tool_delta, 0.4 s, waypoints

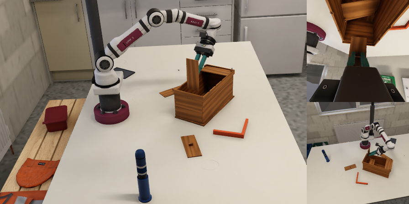R 129 750 1571, -44 67 -60, 81 1 -58, 17. Camera 975, -4 49 87, 100 8 0

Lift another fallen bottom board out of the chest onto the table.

R483461452490525481491
